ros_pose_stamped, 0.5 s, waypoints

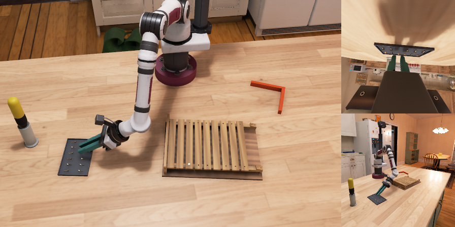R 371 -360 34, -15 -81 -57, 98 -18 0, 12. Camera 1131 -171 995, -67 9 -74, 13 99 0
pose: {position: {x: 0.3710, y: -0.3598, z: 0.0344}, orientation: {x: 0.680, y: 0.570, z: -0.355, w: 0.295}}
gripper: {position: 0.0120}

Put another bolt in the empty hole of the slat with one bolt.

pose: {position: {x: 0.3663, y: -0.3931, z: 0.0195}, orientation: {x: 0.682, y: 0.567, z: -0.356, w: 0.293}}
